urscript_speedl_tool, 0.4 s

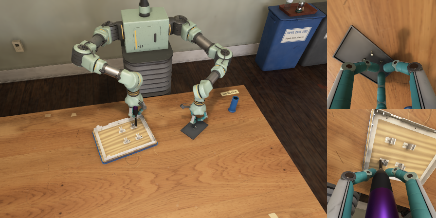R -142 1034 932, -2 100 -2, -98 -3 -17, 24, tips 0 -22 144, 17 8 144, -17 8 144. L 211 1137 974, -1 100 0, -47 0 88, 12, tips 0 14 133, 12 -7 133, -12 -7 133. Base. Camera 1165, 1 73 68, 100 -2 0

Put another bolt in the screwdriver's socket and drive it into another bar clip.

speedl(in_tool([0.001, 0.000, 0.003, 0.00, 0.00, 0.00]), a=5) # right
rq_move(239) # right
set_thumb([0.000, 0.000, 0.002]) # right
set_index([0.000, 0.000, 0.000]) # right
set_middle([0.000, 0.000, 0.000]) # right
speedl(in_tool([0.000, 0.000, 0.000, 0.00, 0.00, 0.00]), a=5) # left
rq_move(234) # left
set_thumb([0.000, 0.000, 0.000]) # left
set_index([0.000, 0.000, 0.000]) # left
set_middle([0.000, 0.000, 0.000]) # left
set_base([0.000, 0.000, 0.000])
